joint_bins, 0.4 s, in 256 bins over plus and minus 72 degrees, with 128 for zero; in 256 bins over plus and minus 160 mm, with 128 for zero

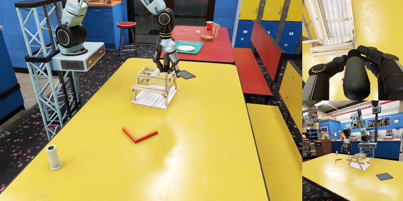R joints 20 24 11 114 -6 42 18, 632 -108 240, 1 1 -100, 92 -39 0, 23, tips 0 -20 175, 30 20 177, 0 26 178, -30 95 176. Torso joints 510. Base. Camera 729 -1325 729, -13 86 -49, 99 14 -1

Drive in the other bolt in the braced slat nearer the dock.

128 128 128 128 128 128 128 15 128 128 127 128 128 128 128 129 128 128 128 128 128 128 128 128
